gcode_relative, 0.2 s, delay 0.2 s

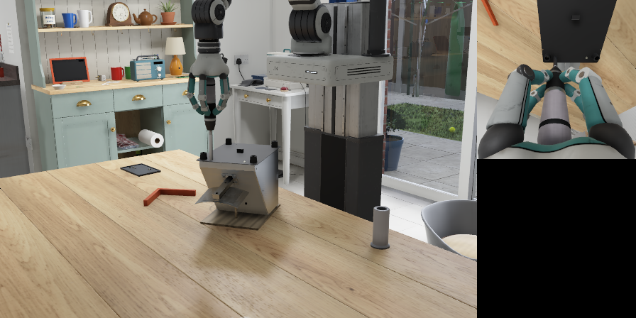R 567 186 329, 1 0 -100, 31 95 0, 24, tips 0 -24 146, 20 -6 146, 11 15 145, -11 15 146, -21 -5 146. Base. Camera 1339 1481 571, -54 -81 -24, -83 56 -2

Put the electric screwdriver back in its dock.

G91 G1 X-0.1 Y0.2 Z14.7 A0.0 B0.0 C0.0 S9.2
